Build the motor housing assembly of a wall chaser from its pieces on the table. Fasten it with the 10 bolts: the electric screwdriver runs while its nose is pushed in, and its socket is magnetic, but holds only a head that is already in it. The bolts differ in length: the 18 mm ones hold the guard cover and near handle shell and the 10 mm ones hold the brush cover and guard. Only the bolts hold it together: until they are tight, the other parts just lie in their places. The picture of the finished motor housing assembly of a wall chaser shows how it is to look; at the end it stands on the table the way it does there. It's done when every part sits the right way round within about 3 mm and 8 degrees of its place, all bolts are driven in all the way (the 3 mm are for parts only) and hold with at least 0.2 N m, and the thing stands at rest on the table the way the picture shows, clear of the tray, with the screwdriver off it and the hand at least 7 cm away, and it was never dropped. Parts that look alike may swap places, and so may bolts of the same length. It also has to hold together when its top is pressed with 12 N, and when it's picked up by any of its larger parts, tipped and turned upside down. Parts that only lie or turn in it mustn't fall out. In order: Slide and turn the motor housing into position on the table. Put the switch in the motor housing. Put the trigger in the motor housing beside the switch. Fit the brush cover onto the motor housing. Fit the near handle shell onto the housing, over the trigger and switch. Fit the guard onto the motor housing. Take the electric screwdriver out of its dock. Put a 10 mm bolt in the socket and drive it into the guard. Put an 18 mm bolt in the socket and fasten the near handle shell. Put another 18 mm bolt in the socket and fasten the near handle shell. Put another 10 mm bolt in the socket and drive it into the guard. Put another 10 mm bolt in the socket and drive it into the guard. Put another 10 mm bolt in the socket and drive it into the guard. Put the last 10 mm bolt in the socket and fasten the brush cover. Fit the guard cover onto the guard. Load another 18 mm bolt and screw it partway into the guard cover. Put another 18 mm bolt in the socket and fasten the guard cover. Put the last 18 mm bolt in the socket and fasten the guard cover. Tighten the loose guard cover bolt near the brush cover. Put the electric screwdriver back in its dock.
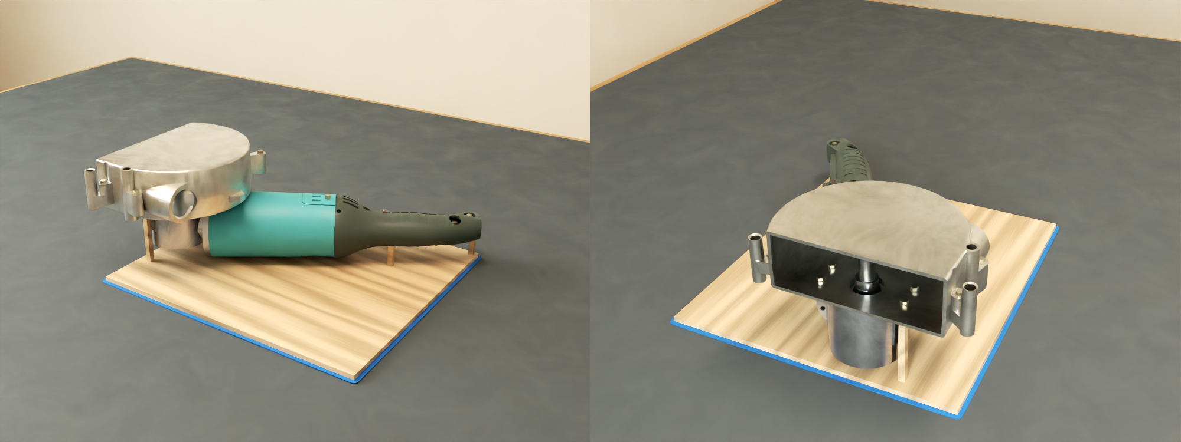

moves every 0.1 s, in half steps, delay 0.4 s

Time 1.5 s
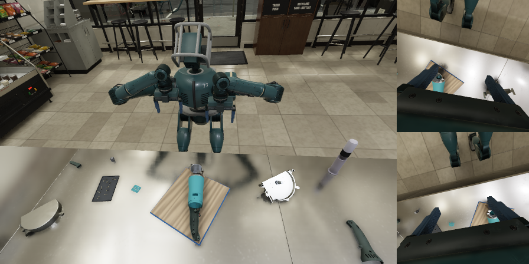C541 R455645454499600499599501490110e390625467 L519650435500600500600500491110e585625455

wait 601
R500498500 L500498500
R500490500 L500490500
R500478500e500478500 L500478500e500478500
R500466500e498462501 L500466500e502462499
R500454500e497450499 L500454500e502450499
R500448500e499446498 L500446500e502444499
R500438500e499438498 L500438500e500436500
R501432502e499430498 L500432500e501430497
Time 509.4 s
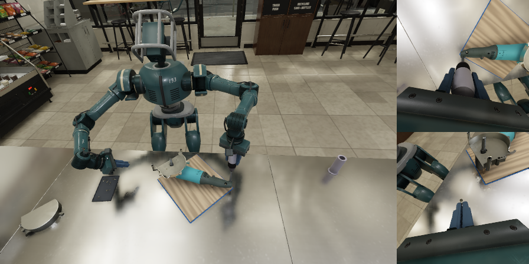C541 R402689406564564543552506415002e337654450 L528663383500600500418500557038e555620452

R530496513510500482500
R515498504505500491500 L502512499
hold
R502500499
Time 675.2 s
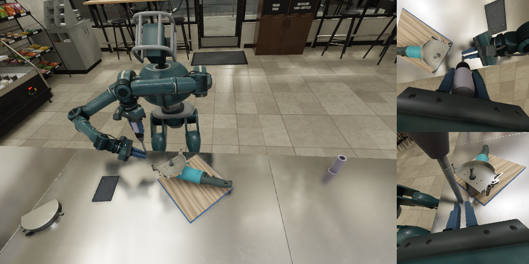C541 R422685415580559509512500401012e325652463 L423642416500600500414500551038e494598437

R463474495 L502484499
R461470496 L504476500
R465472496 L514470496
R475480498 L529468491
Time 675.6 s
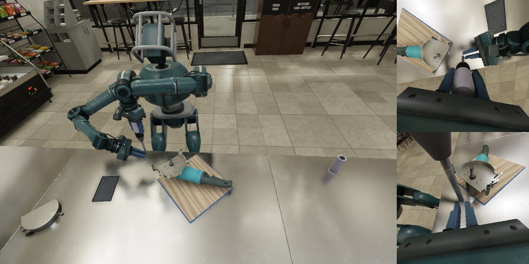C541 R420684415580560510512500401012e324651463 L423642416500600500414500551038e494598437

R486490498 L548470485
R495496498 L567476478
L585480470
L601488465
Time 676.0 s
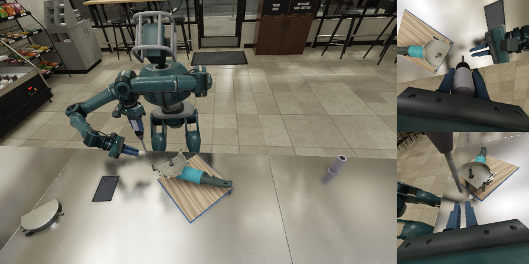C541 R412678414580560509512500401012e321648467 L424638415500600500414500551038e495596438

L607494464
L608502466
L606506467
L603512466
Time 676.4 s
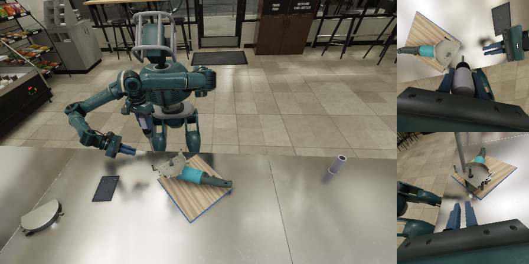C541 R410677413580560509512500401012e320647468 L438633411500600499414500551038e506595439

L604518463
L600524463
L591528467
L578536473
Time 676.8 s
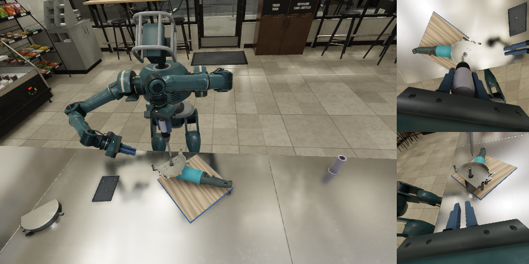C541 R410677413580560509512500401012e320647467 L460634404499600499414500551038e523598440

L563542480
L542544487
L525544493
L511538495
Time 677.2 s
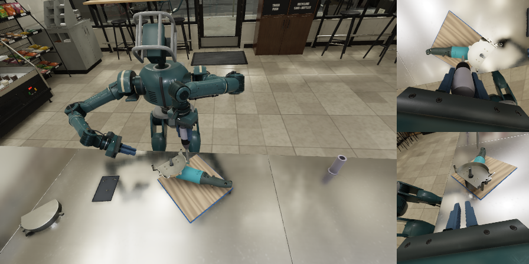C541 R410677413580560510512500401012e320647467 L481639396499600500414500551038e536604444

L504528498
L500516500
L500508500
hold
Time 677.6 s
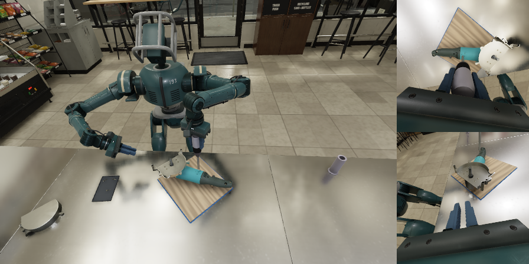C541 R410677413580560510512500401012e320647467 L491649393500600499414500551038e543609446

hold
hold
hold
hold
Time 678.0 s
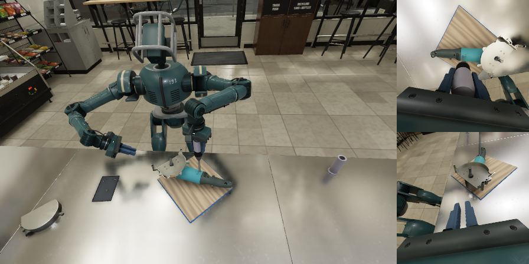C541 R410677413580560510512500401012e320647467 L492654392500600499414500551038e544612445

hold
hold
hold
hold
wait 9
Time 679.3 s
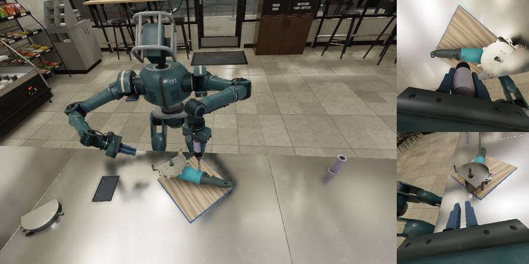C541 R410677413580560510512500401012e320647467 L492654392500600499414500551038e544612445

hold
hold
hold
hold
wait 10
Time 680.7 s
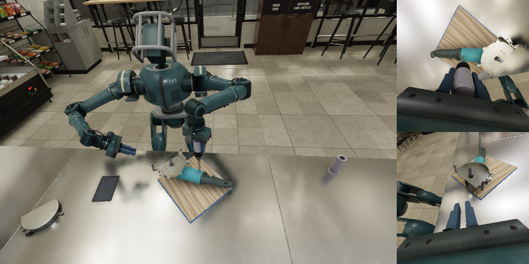C541 R410677413580560510512500401012e320647467 L492654392500600499414500551038e544612445

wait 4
L500500500
hold
L500502500
L500502500
L500504500
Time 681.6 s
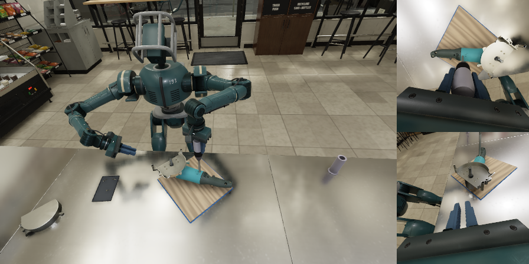C541 R410677413580560510512500401012e320647467 L492654392500600499414500551038e544612445

L500502500
hold
hold
hold
